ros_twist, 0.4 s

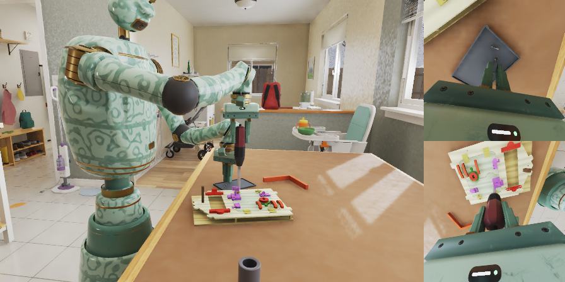R 493 -76 227, 0 0 -100, -96 -26 0, 34. L 439 80 30, 0 -1 -100, -91 42 0, 8. Base. Camera 536 -992 410, -15 97 -20, 99 15 0

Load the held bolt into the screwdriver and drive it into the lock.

right_twist: {linear: {x: 0.002, y: 0.000, z: -0.022}, angular: {x: 0.00, y: 0.00, z: 0.00}}
right_gripper: {position: 0.024}
left_twist: {linear: {x: 0.000, y: 0.000, z: 0.000}, angular: {x: 0.00, y: 0.00, z: 0.00}}
left_gripper: {position: 0.009}
cmd_vel: {linear: {x: 0.000, y: 0.000}, angular: {z: 0.000}}
